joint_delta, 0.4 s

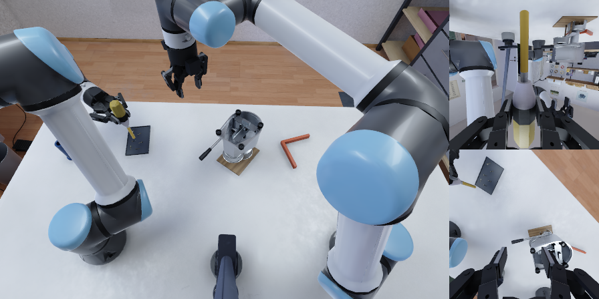R joints 44 22 62 84 90 3, 437 126 358, 0 -1 -100, 65 -76 1, 56. L joints -32 25 98 33 67 0, 422 376 233, -58 -81 0, 81 -58 0, 34. Camera -91 2 850, 53 2 -85, 3 -100 0

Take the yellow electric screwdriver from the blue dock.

R500503497501498507500 L625504494497422500490
